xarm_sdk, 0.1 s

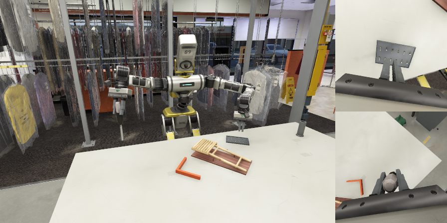R 523 -511 316, 32 -20 -93, -55 -83 -1, 27. L 459 262 91, 0 0 -100, -56 -83 0, 8. Base. Camera 1436 -471 630, -92 22 -34, 24 97 -2
right.set_servo_cartesian([522.6, -511.3, 316.2, -179.4, -22.2, -33.8])
right.set_gripper_position(212)
left.set_servo_cartesian([459.0, 262.4, 90.6, -179.9, 0.2, -34.0])
left.set_gripper_position(65)
base.move(0.0, 0.0, 0.0)

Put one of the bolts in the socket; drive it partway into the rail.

right.set_servo_cartesian([522.3, -511.1, 317.1, -179.4, -22.2, -33.8])
right.set_gripper_position(2)
left.set_servo_cartesian([460.3, 260.2, 70.2, -180.0, 0.1, -35.1])
left.set_gripper_position(71)
